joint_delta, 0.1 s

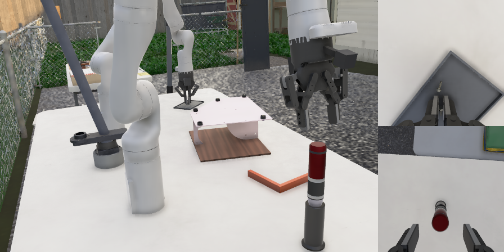R joints -57 12 -20 100 16 61 -56, 351 -638 286, 2 -22 -97, -100 -6 0, 60. L joints -26 43 6 102 -6 35 -43, 465 563 28, 0 0 -100, 98 -19 0, 6. Camera -79 -1207 510, 28 91 -32, 95 -31 -6

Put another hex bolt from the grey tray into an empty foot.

L501494501499501507499494
